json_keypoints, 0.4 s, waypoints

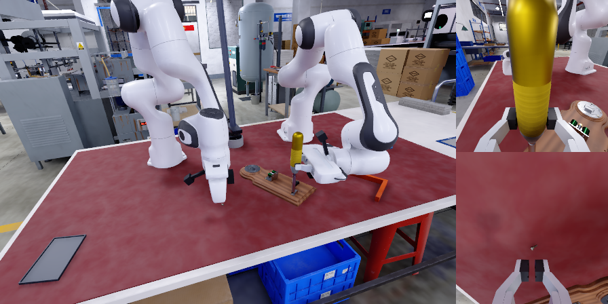R 474 -200 53, 0 0 -100, -98 21 0, 7. L 523 56 144, -26 -96 4, -97 26 0, 33. Camera 1099 -320 519, -87 22 -44, 28 96 -6
{"right": {"points": [473.9, -199.7, 173.2, 487.6, -202.4, 53.3, 460.9, -196.8, 53.2]}, "left": {"points": [554.5, 172.0, 138.7, 497.5, 63.2, 143.8, 549.1, 49.3, 143.8]}}

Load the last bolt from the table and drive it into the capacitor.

{"right": {"points": [471.2, -198.3, 167.1, 484.1, -192.7, 47.1, 457.6, -203.5, 47.1]}, "left": {"points": [554.6, 171.9, 139.3, 513.7, 58.8, 144.4, 533.0, 53.6, 144.4]}}
